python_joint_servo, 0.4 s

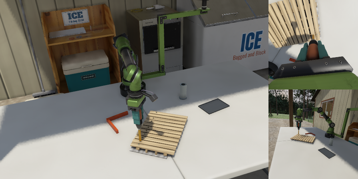R joints 25 43 24 63 -42 90 98, 526 -110 920, 2 1 -100, 79 -62 1, 33. Camera 1477 -346 1622, -85 20 -49, 27 96 -8
arm.servo_j([0.435, 0.758, 0.417, 1.098, -0.740, 1.573, 1.708])
arm.gripper.move(0.033)

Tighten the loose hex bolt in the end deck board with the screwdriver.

arm.servo_j([0.430, 0.770, 0.413, 1.082, -0.744, 1.587, 1.699])
arm.gripper.move(0.000)
